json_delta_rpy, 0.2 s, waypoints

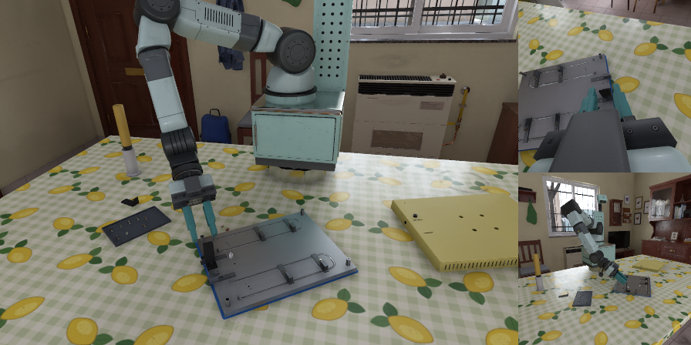R 482 -124 841, 63 48 -61, 59 -81 -3, 31. Camera 1001 154 1282, -85 -25 -46, -26 96 -4

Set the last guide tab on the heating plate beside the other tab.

{"arm": {"position": {"x": -4.0, "y": -25.9, "z": 12.6}, "rotation": {"roll": 2.0, "pitch": 6.3, "yaw": -7.9}, "grip": 0.36}}
